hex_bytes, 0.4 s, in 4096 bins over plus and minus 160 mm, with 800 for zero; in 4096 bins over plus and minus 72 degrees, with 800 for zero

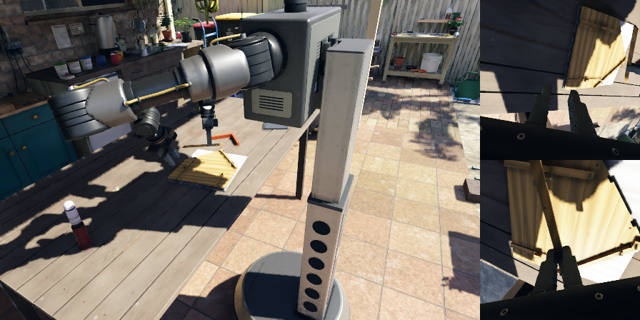R -168 636 1225, 1 95 -31, -5 31 95, 9. L -264 537 920, 18 90 41, 35 -45 82, 25. Base. Camera 767, -2 51 86, 100 4 0

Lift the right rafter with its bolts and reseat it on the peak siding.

6DC3B184F9908D8996FF2700BBAA236B77CD845C56800800800
